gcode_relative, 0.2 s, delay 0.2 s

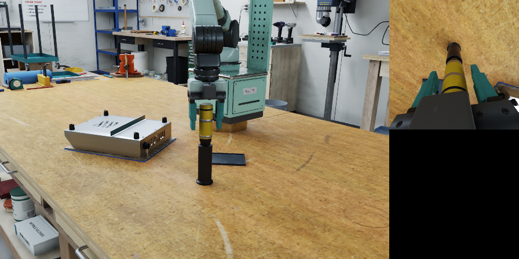R 436 379 931, 0 0 -100, 87 -50 0, 60. Camera 1094 1133 1217, -61 -74 -29, -78 63 1

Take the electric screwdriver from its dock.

G91 G1 X0.0 Y0.0 Z0.0 A0.0 B0.0 C0.0 S16.7
